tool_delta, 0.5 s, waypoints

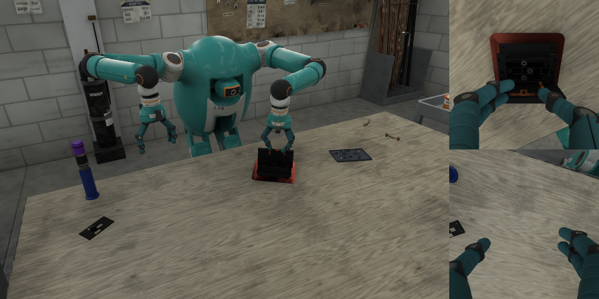R -248 480 951, 0 100 0, 74 0 67, 99, tips 0 -59 145, 12 58 147, -12 58 147. L 185 557 1047, 1 100 8, -97 -1 25, 38, tips 0 29 145, 12 -22 145, -12 -31 147. Base. Camera 664, -1 47 88, 100 3 0

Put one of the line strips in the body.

R500500500500500500501t500500500i500500500m500500500 L501502512506501500485t500493498i500500500m500507498
